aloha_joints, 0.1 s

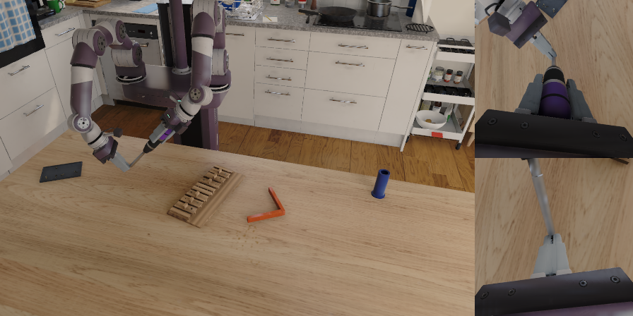R joints -5 40 35 73 41 49 43, 461 -43 80, -17 48 -86, 94 34 1, 2. L joints 8 -5 62 93 72 47 -8, 416 82 193, 24 -67 -70, -79 29 -55, 36. Torso joints 689. Base. Camera 1396 602 876, -79 -19 -58, -23 97 0
[0.137, -0.089, 1.083, 1.623, 1.261, 0.819, -0.143, 0.38, -0.088, 0.695, 0.610, 1.268, 0.714, 0.853, 0.756, 0.02, 0.689, 0.000, 0.000, 0.000]

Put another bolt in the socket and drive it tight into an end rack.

[0.137, -0.095, 1.091, 1.616, 1.250, 0.818, -0.181, 0.27, -0.087, 0.694, 0.610, 1.269, 0.716, 0.855, 0.753, 0.00, 0.689, 0.000, 0.000, 0.000]
